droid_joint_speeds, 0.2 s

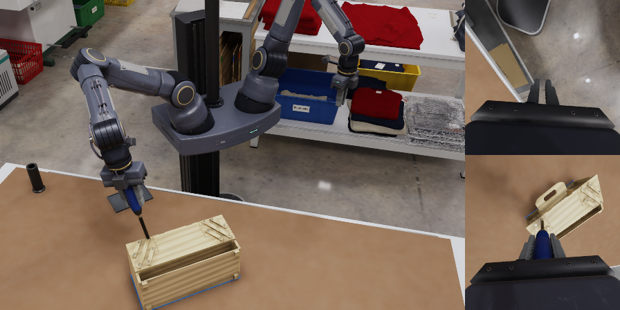R joints 83 39 73 80 -48 75 25, 426 -525 299, 16 12 -98, 60 78 20, 30. L joints -8 3 -23 116 -21 58 11, 345 329 313, 0 -1 -100, -26 97 -1, 11. Torso joints 594. Base. Camera 1339 -799 1186, -66 43 -62, 54 84 2

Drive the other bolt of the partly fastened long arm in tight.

[-0.20, -0.02, -0.12, -0.06, -0.09, 0.11, 0.10, 1.00, 0.00, 0.01, 0.00, -0.01, 0.00, 0.00, 0.00, 0.90, 0.000, 0.000, 0.000, 0.00]
